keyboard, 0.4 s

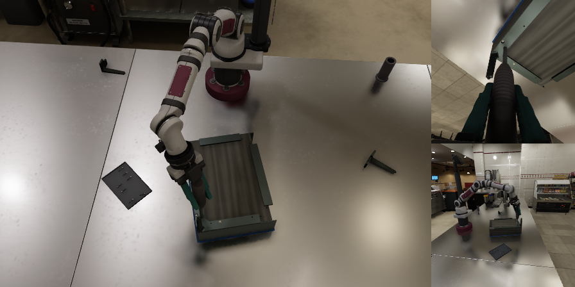R -38 892 401, 29 90 -31, 75 -1 66, 32. Camera 1108, 0 84 54, 100 0 0

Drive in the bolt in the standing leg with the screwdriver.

> f3 x32
